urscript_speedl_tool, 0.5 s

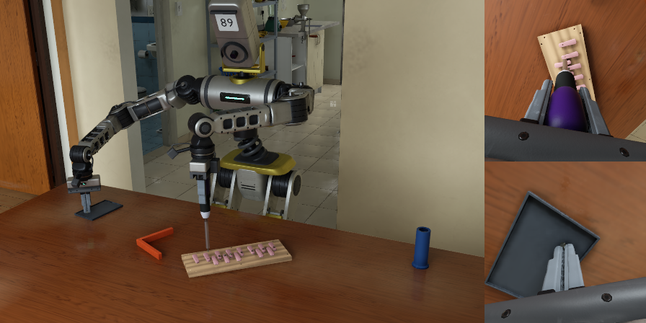R -578 814 1850, 0 100 0, -98 0 -20, 1. L -119 610 1458, 0 100 0, 20 0 98, 34. Base. Camera 829, -1 33 94, 100 2 0

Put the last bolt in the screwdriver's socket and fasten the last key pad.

speedl(in_tool([0.000, 0.000, 0.000, 0.00, 0.00, 0.00]), a=5) # right
rq_move(247) # right
speedl(in_tool([0.000, 0.000, 0.000, 0.00, 0.00, 0.00]), a=5) # left
rq_move(199) # left
set_base([0.000, 0.000, 0.000])
